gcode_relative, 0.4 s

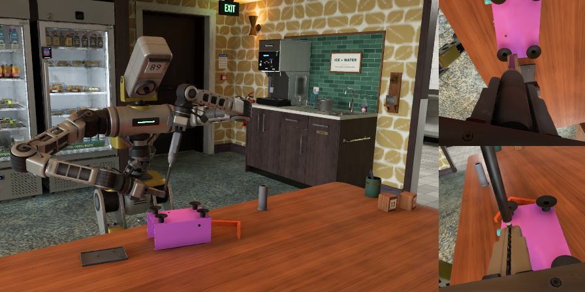R 376 -51 944, 9 93 -36, 100 -8 4, 2. L 375 1 1106, 1 -26 -97, 89 -44 12, 32. Base. Camera 1692 -629 1411, -83 52 -20, 53 85 2

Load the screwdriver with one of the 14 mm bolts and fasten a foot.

T1 G91 G1 X0.0 Y0.0 Z0.0 A0.0 B0.0 C0.0 S0.0
T2 G91 G1 X0.0 Y0.0 Z-7.3 A0.0 B0.0 C0.0 S22.1
